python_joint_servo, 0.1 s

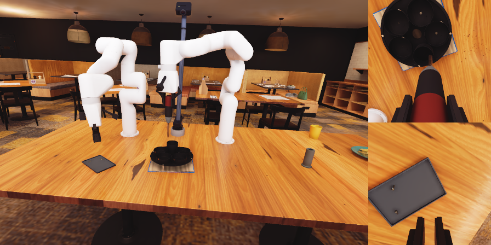R joints 3 -8 -6 143 13 37 49, 484 -324 151, 17 15 -97, 86 47 22, 11. L joints 85 -7 -31 111 -3 77 40, 329 -18 305, -3 2 -100, -26 -97 -1, 37. Camera 1243 126 488, -95 -6 -30, -8 100 4
right.servo_j([0.060, -0.145, -0.098, 2.490, 0.228, 0.643, 0.853])
right.gripper.move(0.011)
left.servo_j([1.482, -0.128, -0.540, 1.934, -0.056, 1.349, 0.698])
left.gripper.move(0.037)

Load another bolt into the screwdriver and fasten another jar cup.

right.servo_j([-0.018, -0.094, -0.050, 2.590, -0.169, 0.425, 0.984])
left.servo_j([1.513, -0.210, -0.574, 2.068, -0.105, 1.287, 0.721])
left.gripper.move(0.000)
